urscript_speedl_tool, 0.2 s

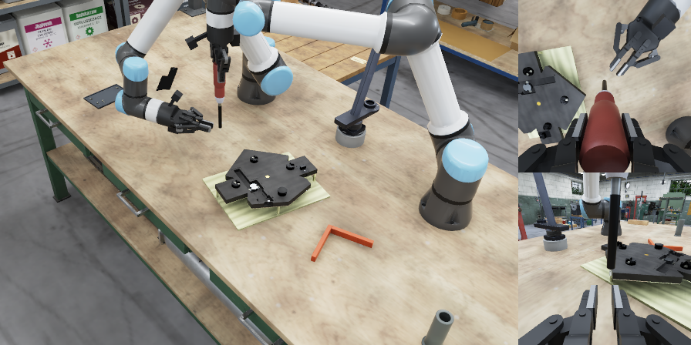R -135 963 1372, 95 10 -28, -28 -2 -96, 15. L -85 752 1346, -3 100 0, -34 -1 94, 36. Camera 1063, 3 64 77, 100 -4 0

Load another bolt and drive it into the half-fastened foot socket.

speedl(in_tool([-0.017, -0.033, -0.148, 0.43, -0.14, -0.50]), a=5) # right
rq_move(210) # right
speedl(in_tool([-0.080, -0.122, 0.000, 0.00, 0.00, 0.00]), a=5) # left
rq_move(176) # left
